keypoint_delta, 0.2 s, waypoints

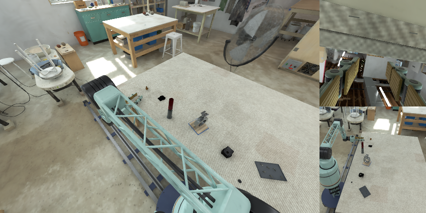R -216 780 783, 57 3 82, -82 6 57, 62. Base. Head 12 50. Camera 820, 0 77 64, 100 0 0

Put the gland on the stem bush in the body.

R489486511518511473522525491 B500500500
